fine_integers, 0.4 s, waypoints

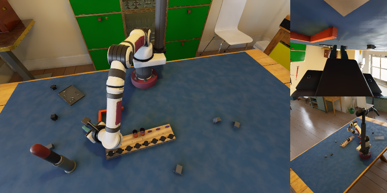R 302 -333 37, -61 -60 -52, 71 -71 0, 12. Camera 654 -95 614, -63 9 -77, 18 98 -3
30180,-33303,3728,22667,9360,-12774,1197

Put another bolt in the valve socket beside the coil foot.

30442,-33057,2486,21685,9054,-13798,1197
